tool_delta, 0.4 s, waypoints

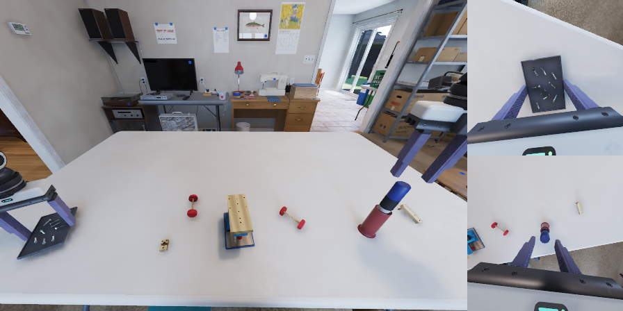R 441 245 298, 0 100 0, 94 0 -35, 52. L -583 461 291, 0 100 0, -89 0 -45, 96. Base. Camera 492, 0 54 84, 100 0 0

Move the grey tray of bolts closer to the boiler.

R500501500 L580367496500500500490 B500500500
